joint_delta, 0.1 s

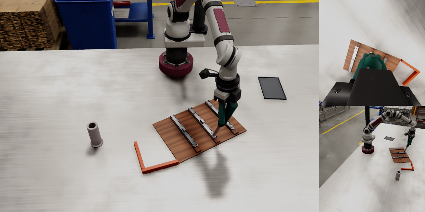R joints -11 42 73 -12 72 -55, 490 124 918, 3 13 -99, 68 -73 -7, 27. Camera 1082 -115 1591, -70 2 -72, 3 100 0

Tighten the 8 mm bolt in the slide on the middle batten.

R502474526510483499473
